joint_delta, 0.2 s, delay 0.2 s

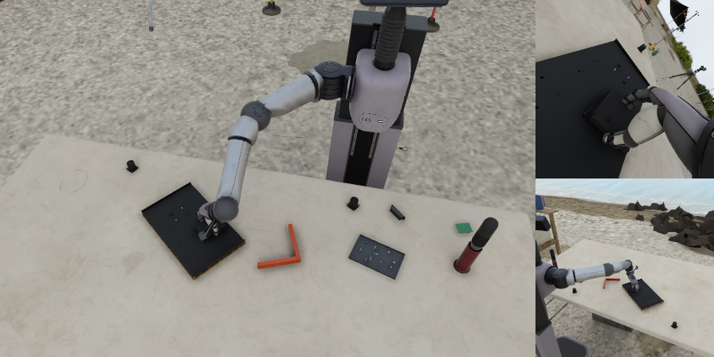R joints 92 47 59 53 82 93 -46, 503 -452 40, -1 0 -100, -61 -79 0, 54, tips 13 6 105, 20 73 105, 5 72 105, -9 36 47. Torso joints 714. Base. Camera 1186 -95 1125, -64 -15 -76, -22 98 -1

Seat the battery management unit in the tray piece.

R489494500491502492502485t501518498i499492499m500490498r500499500 B500500500
